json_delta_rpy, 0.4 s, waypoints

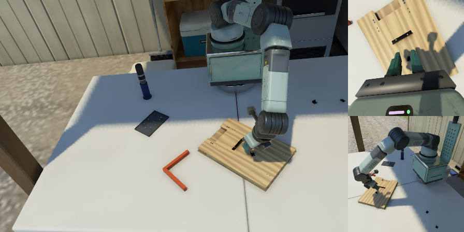R 498 29 832, -39 -24 -89, -55 83 1, 27. Camera 1205 -51 1654, -72 -19 -67, -10 98 -16

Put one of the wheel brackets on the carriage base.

{"arm": {"position": {"x": 4.5, "y": 4.7, "z": -0.6}, "rotation": {"roll": 5.8, "pitch": -9.3, "yaw": 28.8}}}
